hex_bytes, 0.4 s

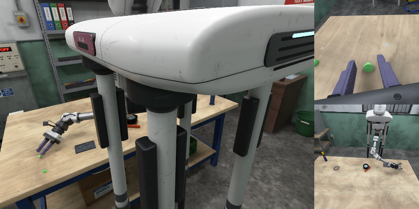R -667 641 794, -47 50 -73, -84 0 54, 38. Base. Camera 678, -1 42 91, 100 2 0

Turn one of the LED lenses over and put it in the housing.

76C7F98787E7800810C0E800800800
